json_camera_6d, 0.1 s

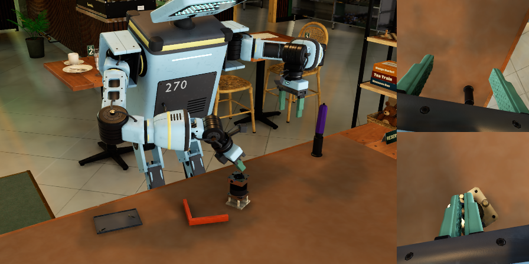R 145 119 1534, 49 61 62, 55 33 -76, 6. L 334 -80 1615, 1 92 40, -52 -34 78, 80. Camera 870, -1 -91 -40
{"right": {"position": [0.145, 0.119, 1.534], "rotation": [0.673, -0.718, 0.176, 0.554, 0.333, -0.763], "gripper": 0.006}, "left": {"position": [0.334, -0.080, 1.615], "rotation": [-0.854, 0.216, -0.473, -0.520, -0.337, 0.784], "gripper": 0.080}}

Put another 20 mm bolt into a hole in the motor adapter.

{"right": {"position": [0.145, 0.123, 1.536], "rotation": [0.674, -0.719, 0.170, 0.549, 0.333, -0.767], "gripper": 0.003}, "left": {"position": [0.334, -0.080, 1.615], "rotation": [-0.854, 0.216, -0.473, -0.521, -0.338, 0.784], "gripper": 0.080}}
